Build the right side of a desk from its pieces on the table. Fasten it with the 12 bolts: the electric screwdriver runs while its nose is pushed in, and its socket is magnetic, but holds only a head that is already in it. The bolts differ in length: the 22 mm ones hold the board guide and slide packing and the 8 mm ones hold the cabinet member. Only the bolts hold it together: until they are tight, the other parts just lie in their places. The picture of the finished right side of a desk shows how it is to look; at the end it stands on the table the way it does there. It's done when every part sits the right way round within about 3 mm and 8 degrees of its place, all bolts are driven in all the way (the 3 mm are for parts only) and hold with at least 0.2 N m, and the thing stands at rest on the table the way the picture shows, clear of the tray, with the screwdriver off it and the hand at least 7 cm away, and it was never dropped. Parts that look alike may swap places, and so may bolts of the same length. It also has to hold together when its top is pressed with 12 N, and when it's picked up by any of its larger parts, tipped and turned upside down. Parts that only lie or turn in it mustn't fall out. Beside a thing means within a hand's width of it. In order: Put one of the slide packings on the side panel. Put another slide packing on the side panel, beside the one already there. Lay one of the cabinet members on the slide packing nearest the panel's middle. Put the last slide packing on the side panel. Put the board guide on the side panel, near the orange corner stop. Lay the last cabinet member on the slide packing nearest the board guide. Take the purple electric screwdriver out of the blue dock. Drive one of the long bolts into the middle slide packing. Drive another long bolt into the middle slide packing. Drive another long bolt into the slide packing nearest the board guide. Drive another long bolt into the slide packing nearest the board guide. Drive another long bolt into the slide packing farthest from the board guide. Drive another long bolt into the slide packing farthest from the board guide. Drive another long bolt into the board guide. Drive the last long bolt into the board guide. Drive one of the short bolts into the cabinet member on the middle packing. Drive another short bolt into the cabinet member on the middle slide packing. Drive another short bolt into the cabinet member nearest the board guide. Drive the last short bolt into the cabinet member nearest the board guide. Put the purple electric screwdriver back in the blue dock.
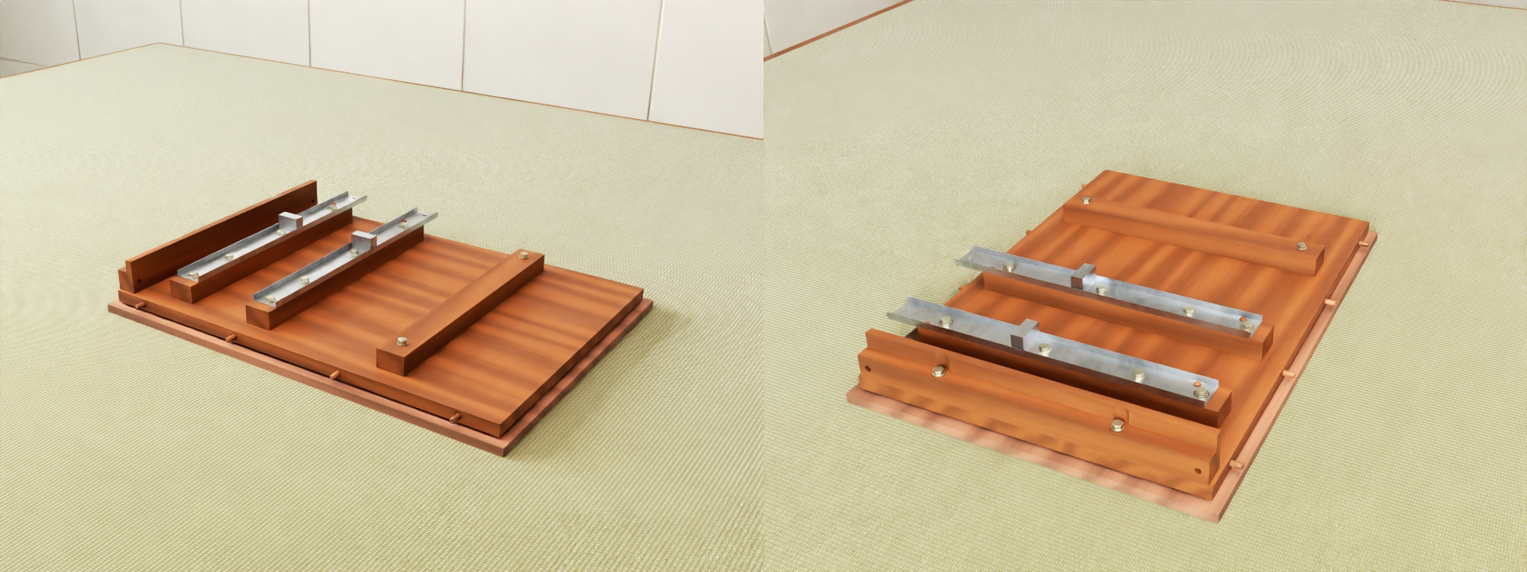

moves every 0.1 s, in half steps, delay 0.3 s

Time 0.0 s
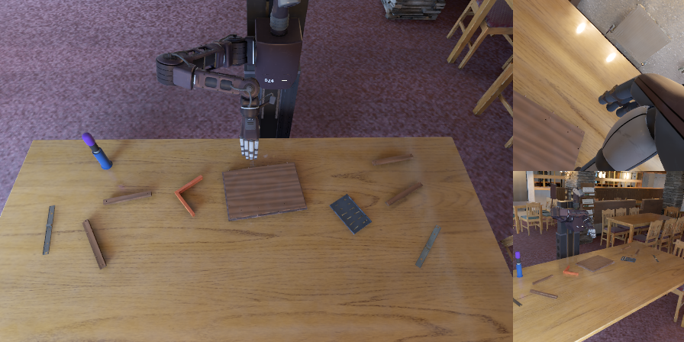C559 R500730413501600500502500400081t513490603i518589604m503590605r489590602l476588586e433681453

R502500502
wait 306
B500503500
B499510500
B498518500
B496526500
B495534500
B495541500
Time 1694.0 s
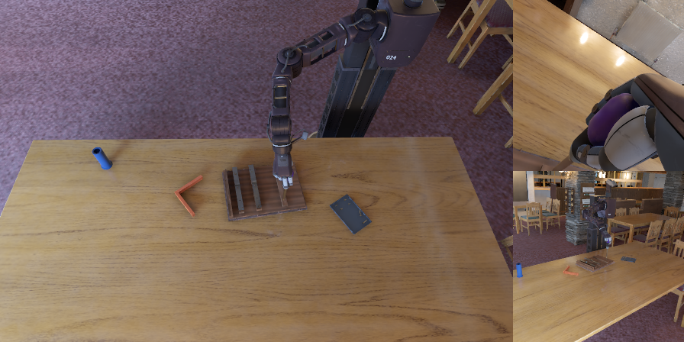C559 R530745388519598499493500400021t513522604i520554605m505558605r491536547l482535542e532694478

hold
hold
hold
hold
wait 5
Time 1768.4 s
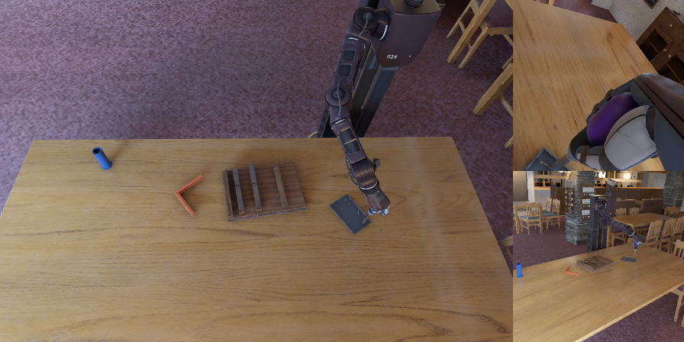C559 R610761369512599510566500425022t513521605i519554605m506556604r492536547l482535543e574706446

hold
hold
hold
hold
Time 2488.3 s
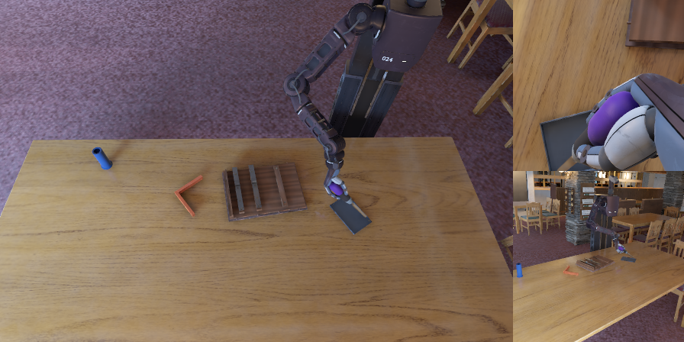C559 R584775388565546440437577491021t513522604i519553604m505558604r492536547l482535543e541718473

R508506500e510514506
R508506500
R508504500
R508500498
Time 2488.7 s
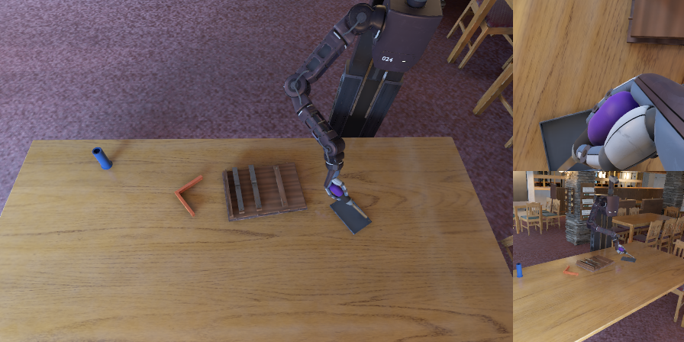C559 R585776387565545439437577491021t513522604i519553604m505558604r492536547l482535543e542719473

R508500498
R508500498
R508500498
R506498498
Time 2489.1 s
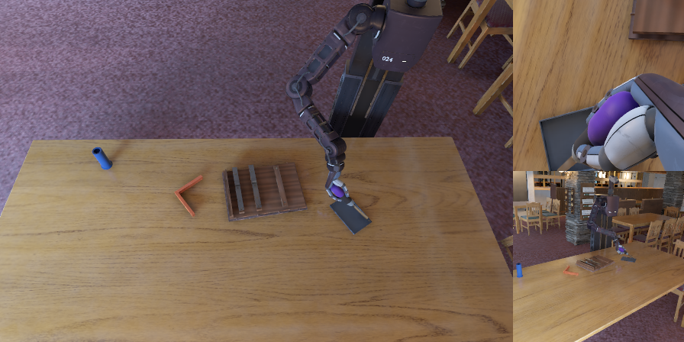C559 R586777387565545439437577491021t513522604i519553604m505558604r492536547l482535543e544721473

R506498496
R506496496
R506498496
R504498496
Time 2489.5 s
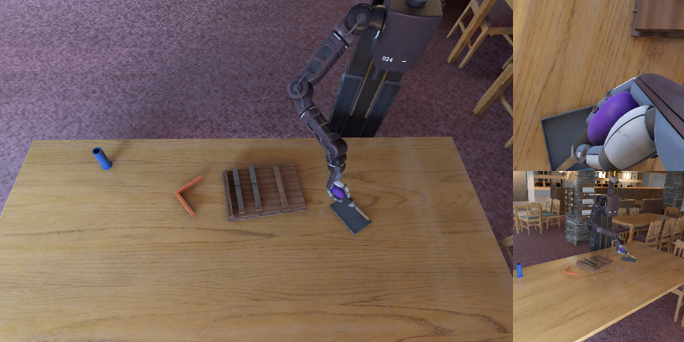C559 R587778386565545439437577491021t513522604i519553604m505558604r492536547l482535543e544721472

hold
R504498498
hold
hold
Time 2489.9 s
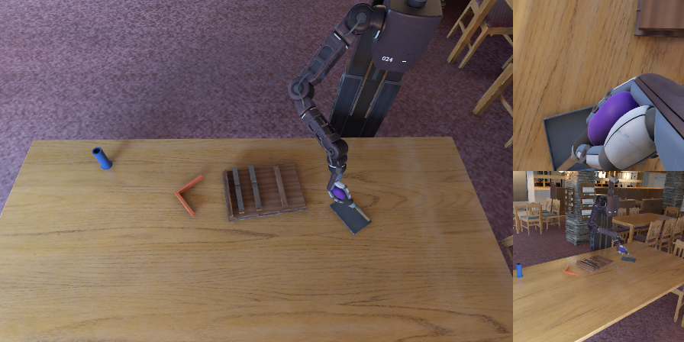C559 R587777385565545439437577491021t513522604i519553604m505558604r492536547l482535543e545721471

hold
hold
hold
hold
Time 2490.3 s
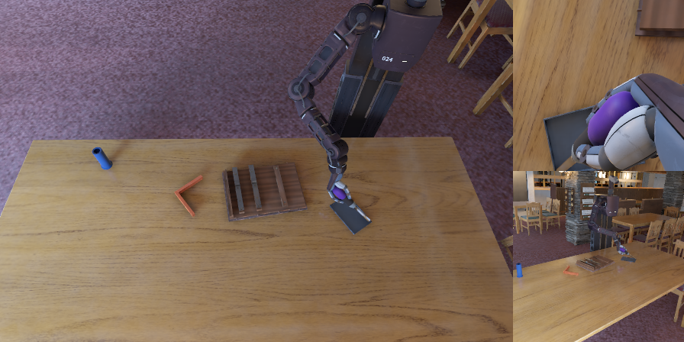C559 R587777385565545439437577491021t513522604i519553604m505558604r492536547l482535543e545721471

hold
R504498500
R506500502500502500500
R508500502
R506504500500500498500
R498512492502494490500
R490520490502492482500
R488528498502500474500t500513497
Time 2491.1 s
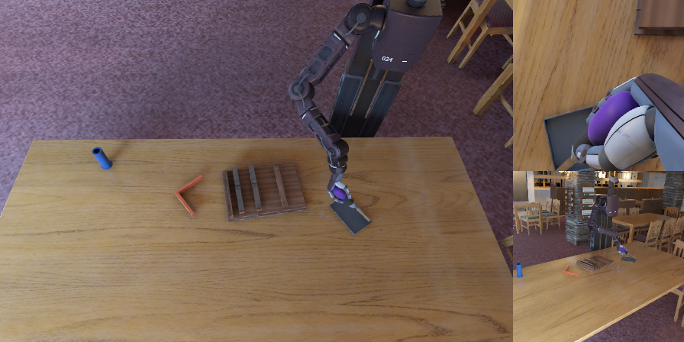C559 R588777385565545439438578491021t514522604i519553604m505558604r492536547l482535543e545721472

R494528510502510474500m500492498
R506520522506522480500
R516504522512526490500
R526486514518524504500t501514496i499494498e516518506
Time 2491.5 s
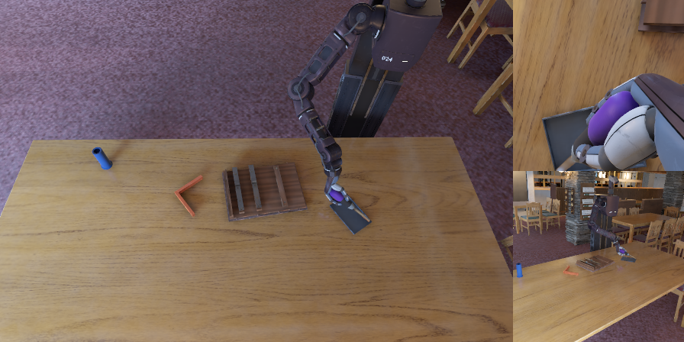C559 R585781385571537440448585491021t513522604i519553604m506557604r492536547l482535543e545722472

R524474500522516512500e524512486
R518472486524504514500
R508480478520494508500
R496498476514488496500
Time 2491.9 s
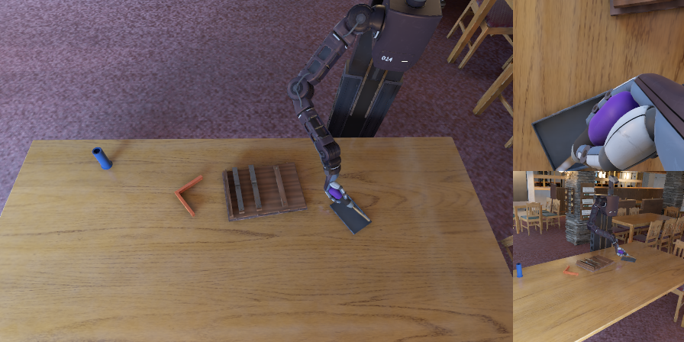C559 R587781388563540433451587506021t513522604i519553604m506558605r492536547l482535543e547725474

R490514484508490484500
R488528496504500474500
R496528510502512474500
R504520520506522480500
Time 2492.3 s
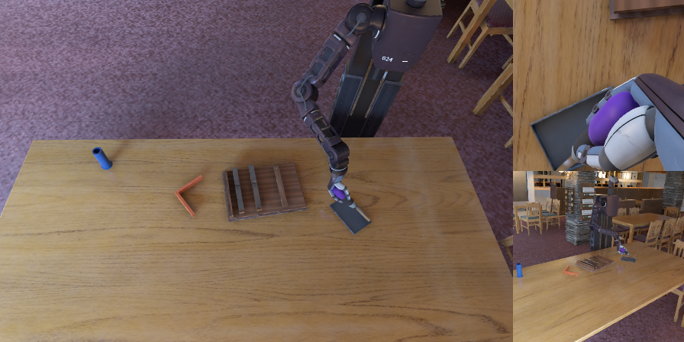C559 R586779385564548440450585515021t513522604i519553604m506558605r492536547l482535543e549722469

R516504522512526490500
R524486512518522504500
R526474500522516512500
R518472486524504514500t502513497
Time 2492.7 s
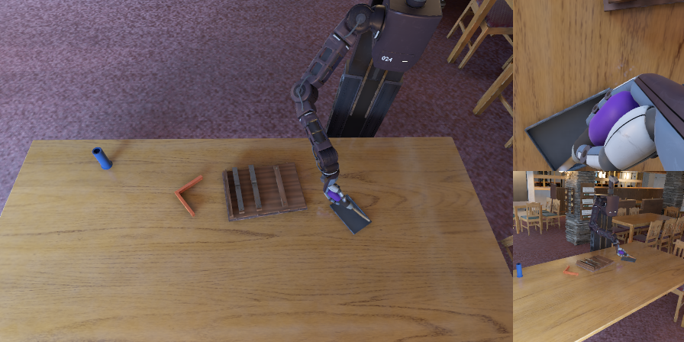C559 R585783387565540436465591521021t513522604i519553604m506558605r492536547l482535543e549725472

R508480476522494508500m499491497
R496498476514488496500
R490514482508490484500
R490526498502500476500
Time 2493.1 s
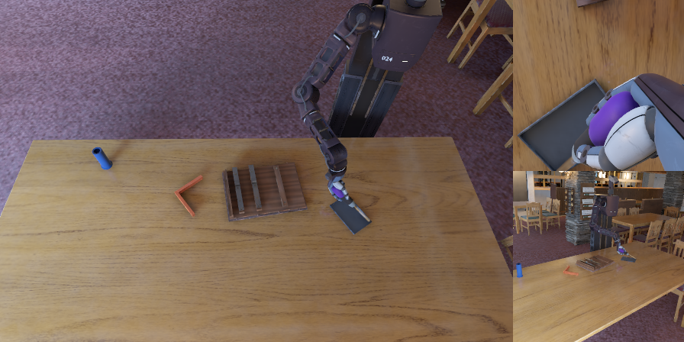C559 R587779387557552437462585536021t513522604i519553604m506558605r492536547l482535543e551722466

R496528512502512474500t500513496
R506520522506522480500
R516504522512526490500
R524486512518522502500
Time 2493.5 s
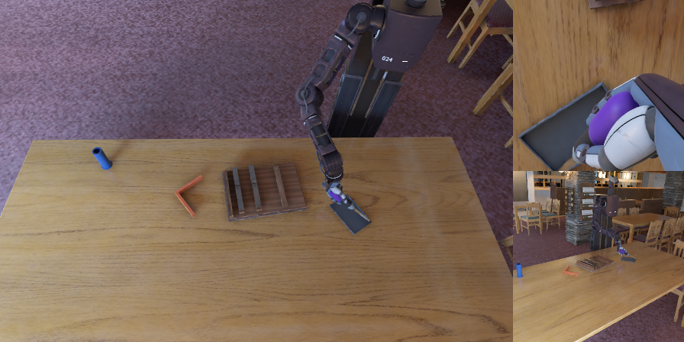C559 R585782385565549442470587539020t514522604i519553604m505557605r492536547l482535543e552723465

R526474502522516512500t500513497e504482472
R520470486524504514500
R508480478520494508500
R496496476514488496500
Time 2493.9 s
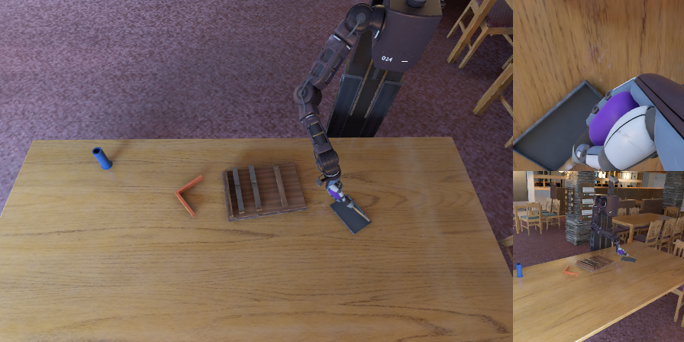C559 R587782388558551436481585550020t514522604i519552604m505557605r492536547l482535543e552723466

R490514486508492484500
R488526498504500474500
R494532512502510472500
R506520520504520480500
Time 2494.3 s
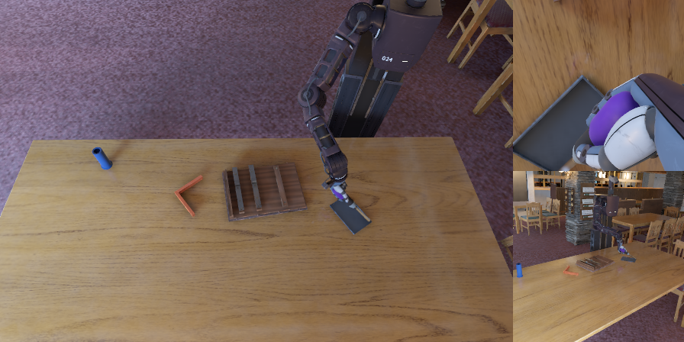C559 R586780385559559445477578559020t514522604i519552604m505557605r492536547l482535543e556719459

R516504522510526490500t499513496e486510522
R524484514518524504500
R524474502524516512500
R520472486524504514500e519468452
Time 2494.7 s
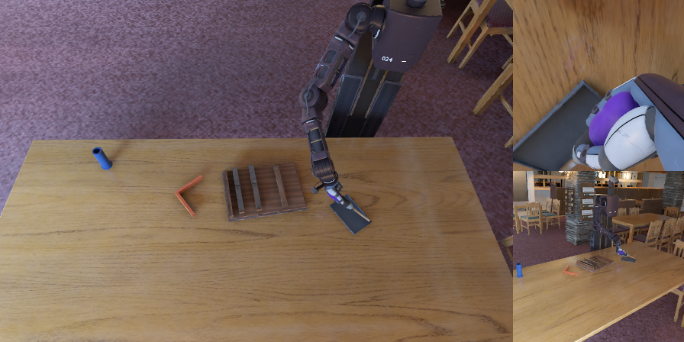C559 R585784387562551441494578562020t514522604i519552604m505557605r492536547l482535543e555722462

R510480478522494508500t500513497
R496498478514488496500e531464446
R490514484508490484500
R488528496502500474500i499496499e522492480
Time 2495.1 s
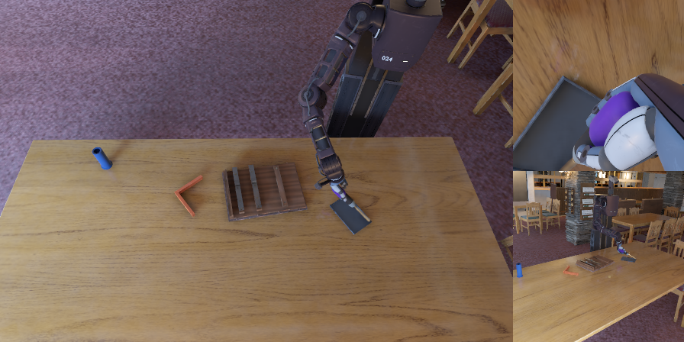C559 R587780387554563444495569573020t513522604i519552604m505557605r492536547l482535543e557717456

R498528510502512474500
R506516520506522482500
R516502522512526492500
R522486514518522502500
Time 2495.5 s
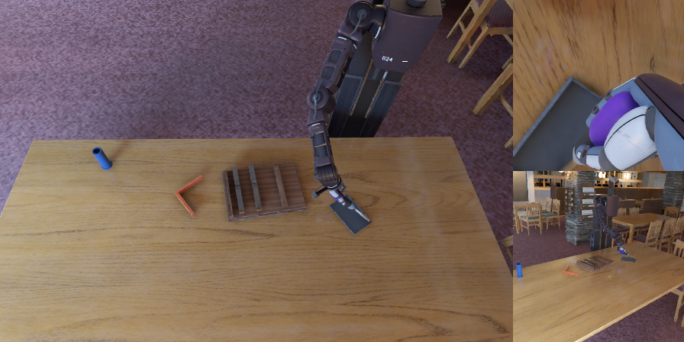C559 R585783385563559449501565576020t513522604i519552604m505557605r492536547l482535543e561715451

R524476504522516510500e498480486
R520472488524504512500
R512478480520496510500
R508486482512494506500
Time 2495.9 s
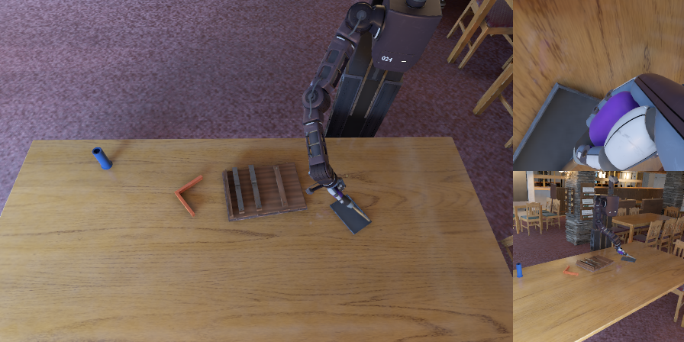C559 R587783389557561445515559580020t513522604i519552604m505557605r492536547l482535543e557716454

Re516486480
hold
hold
R508500500
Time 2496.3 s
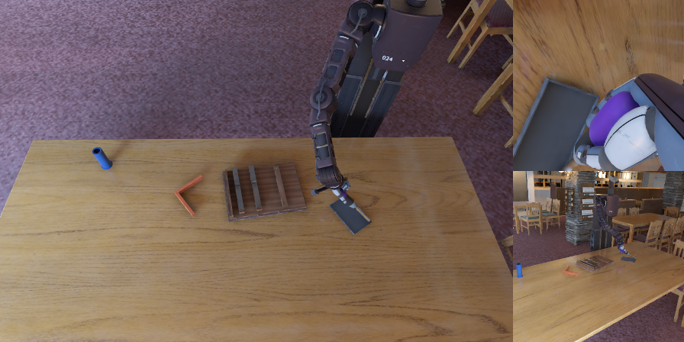C559 R588779386554570452511550586020t513522604i519552604m505557605r492536547l482535543e563710447

Rt499513497
hold
hold
R506498500
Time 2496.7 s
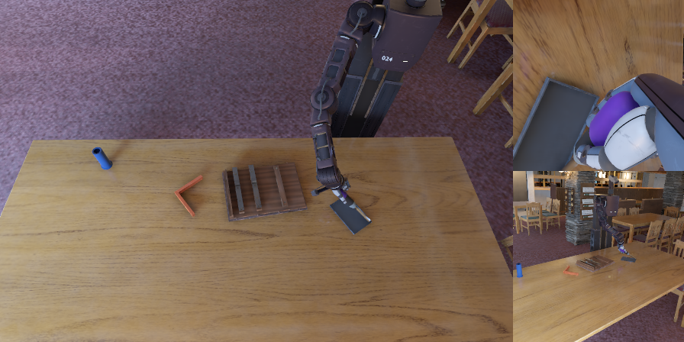C559 R587779386554570453511550586020t513522604i519552604m505557605r492536547l482535543e562710447

R504496502
R500494502
R496492504e486490500
R492488508
R490484514
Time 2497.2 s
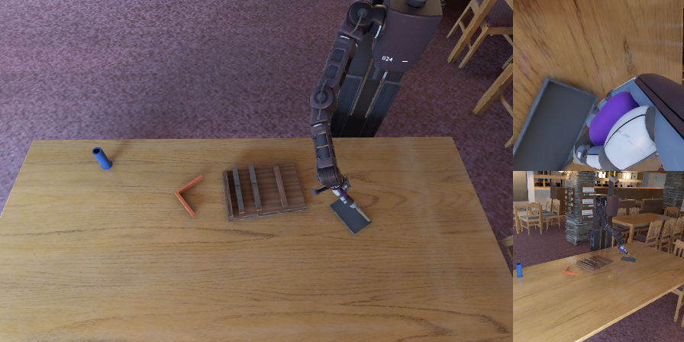C559 R587779387554570453511550586020t513522604i519552604m505557605r492536547l482535543e562710448

R492484518e466490513
R498484518500498500500
R504488514
R508492512e482492504
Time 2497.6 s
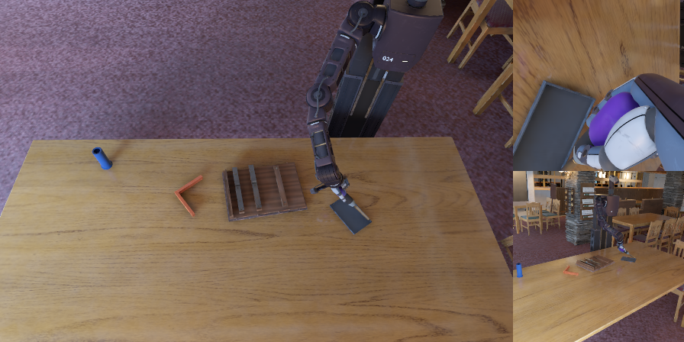C559 R586777388554570453511550586020t513522604i519552604m505557605r492536547l482535543e556708449

R506496508
hold
Rt500513496
hold
